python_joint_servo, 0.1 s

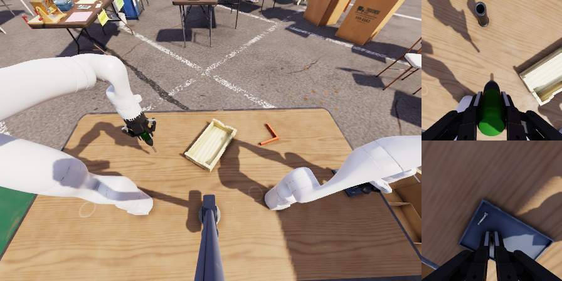R joints -79 40 5 108 -6 32 38, 115 -765 790, 0 0 -100, 78 63 0, 6. L joints 3 -5 -9 119 -1 66 -32, 301 274 1027, 0 0 -100, 34 -94 -1, 32. Camera -90 -2 1573, 54 -2 -84, -3 -100 0
right.servo_j([-1.384, 0.705, 0.093, 1.886, -0.113, 0.554, 0.660])
right.gripper.move(0.006)
left.servo_j([0.058, -0.087, -0.155, 2.081, -0.011, 1.149, -0.552])
left.gripper.move(0.032)

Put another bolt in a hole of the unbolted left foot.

right.servo_j([-1.384, 0.705, 0.093, 1.886, -0.113, 0.555, 0.660])
right.gripper.move(0.000)
left.servo_j([0.058, -0.088, -0.155, 2.079, -0.010, 1.152, -0.553])
left.gripper.move(0.000)
